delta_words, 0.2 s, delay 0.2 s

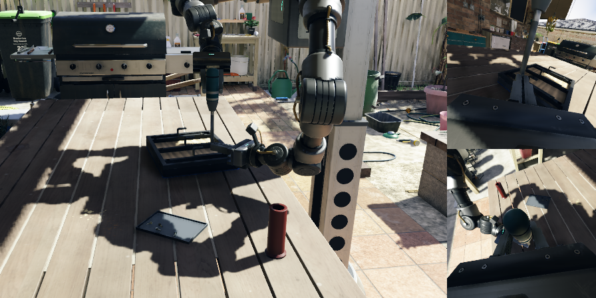R -27 259 1220, 5 64 -77, -100 0 -6, 36. L -17 435 1216, -85 2 53, 53 0 85, 2. Base. Camera 543, 1 34 94, 100 -2 0

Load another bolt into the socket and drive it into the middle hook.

R right 1 up 3 tipaway 0 close 10 L up 1 tipaway 0 open 3 B500500500
